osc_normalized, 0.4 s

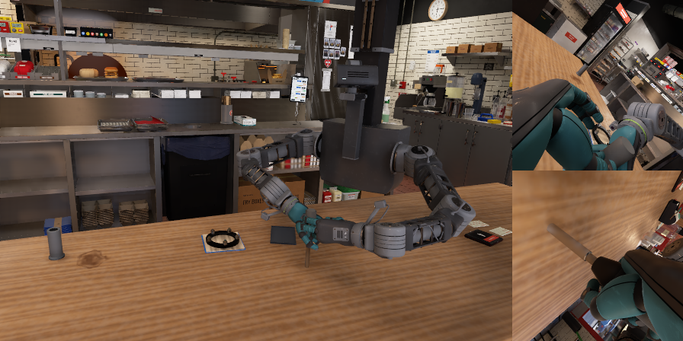R 610 147 138, 63 73 -27, -76 51 -40, 0, tips 37 65 102, 20 36 71, 5 37 69, -9 33 65. L 606 141 209, -60 -77 -21, -79 62 0, 52, tips 15 -14 124, 23 -81 125, 6 -80 125, -10 -40 66. Base. Camera 1494 607 623, -76 -59 -27, -62 78 3

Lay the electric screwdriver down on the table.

[0.000, 0.000, 0.000, 0.000, 0.000, 0.000, 1.00, 0.000, 0.000, 0.000, 0.000, 0.000, 0.000, -0.011, 0.006, 0.000, 0.000, 0.000, 0.000, -0.040, -0.049, -0.007, 0.000, 0.000, 0.000, -0.08, 0.000, 0.000, 0.000, 0.000, 0.000, 0.000, 0.000, 0.000, 0.000, 0.000, 0.000, 0.000, 0.000, 0.000, 0.000]
